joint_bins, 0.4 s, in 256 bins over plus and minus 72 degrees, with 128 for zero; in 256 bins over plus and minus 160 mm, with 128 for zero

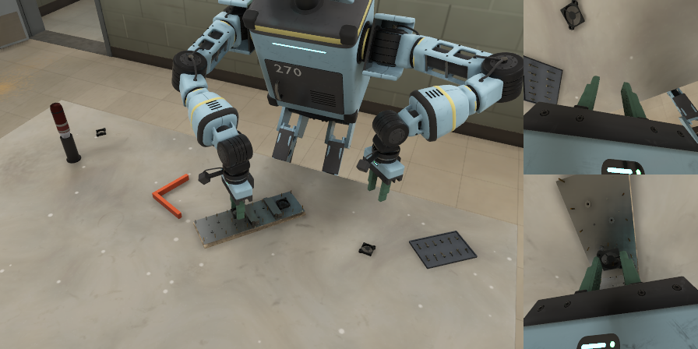R joints 113 4 -106 62 -86 74 99, 580 -12 53, 0 0 -100, -66 -75 0, 31. L joints 135 68 -122 123 -93 73 13, 406 334 106, 0 1 -100, -65 -76 0, 38. Torso joints 402. Base. Camera 1364 418 921, -70 -32 -64, -41 91 0

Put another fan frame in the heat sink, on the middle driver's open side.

126 127 127 127 127 127 128 0 128 128 128 128 128 128 128 89 128 128 128 128
